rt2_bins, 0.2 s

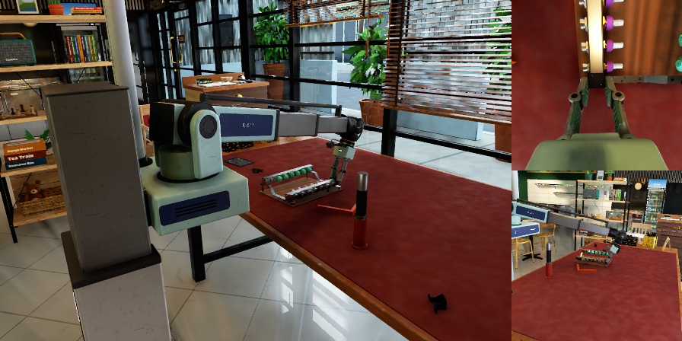R 772 256 51, -41 -5 -91, -10 99 0, 26. Base. Camera -271 -912 593, 47 83 -31, 86 -50 -4

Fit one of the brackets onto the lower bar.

0 128 128 126 128 128 128 253 128 128 128
